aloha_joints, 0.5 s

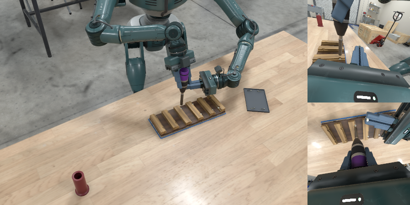R joints 79 21 -77 92 -118 83 -131, 544 -19 172, 38 14 -91, -34 94 1, 36. L joints 48 32 -68 73 -30 57 -103, 483 11 99, -8 -99 -8, -100 8 -1, 2. Torso joints 354. Base. Camera 1403 -338 949, -70 16 -70, 22 98 1
[0.837, 0.565, -1.191, 1.270, -0.516, 1.001, -1.790, 0.02, 1.386, 0.359, -1.350, 1.605, -2.054, 1.454, -2.279, 0.33, 0.354, 0.000, 0.000, 0.000]

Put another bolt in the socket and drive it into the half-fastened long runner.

[0.834, 0.561, -1.191, 1.263, -0.516, 1.004, -1.796, 0.05, 1.500, 0.325, -1.281, 1.694, -1.965, 1.631, -2.143, 0.00, 0.356, 0.000, 0.000, 0.000]
